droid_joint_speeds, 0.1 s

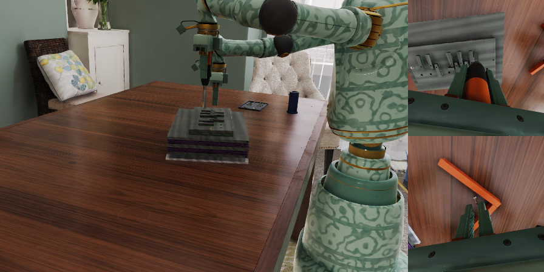R joints 82 -15 -68 39 93 -111 65, 580 71 56, -1 1 -100, 35 -94 -1, 9. L joints 110 57 -92 96 134 -116 78, 526 330 206, -1 0 -100, 0 -100 0, 30. Torso joints 245. Base. Camera 107 1447 391, 33 -89 -31, -93 -36 4

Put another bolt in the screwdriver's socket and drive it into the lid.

[-0.15, 0.09, -0.06, 0.21, -0.07, 0.04, 0.00, 0.91, -0.05, 0.02, 0.01, 0.02, -0.06, 0.05, -0.03, 1.00, 0.000, 0.000, 0.000, 0.00]
